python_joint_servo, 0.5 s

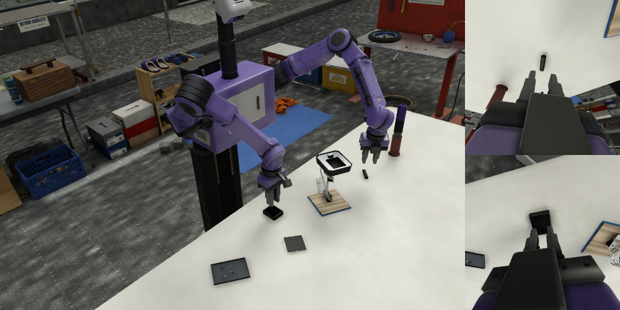R joints 136 19 32 128 -53 -44 -94, 370 -123 825, 0 1 -100, 3 100 1, 20. L joints 129 27 25 93 -30 -77 3, 508 277 855, -17 15 -97, -77 -64 3, 29. Torso joints 687. Base. Camera 1079 -856 1700, -65 52 -55, 67 74 -9
right.servo_j([2.382, 0.328, 0.559, 2.226, -0.926, -0.773, -1.645])
right.gripper.move(0.020)
left.servo_j([2.252, 0.472, 0.438, 1.625, -0.525, -1.336, 0.060])
left.gripper.move(0.029)
torso.move(0.687)
base.move(0.000, 0.000, 0.000)

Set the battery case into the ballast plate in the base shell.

left.servo_j([2.176, 0.431, 0.409, 1.599, -0.564, -1.243, 0.109])
left.gripper.move(0.028)
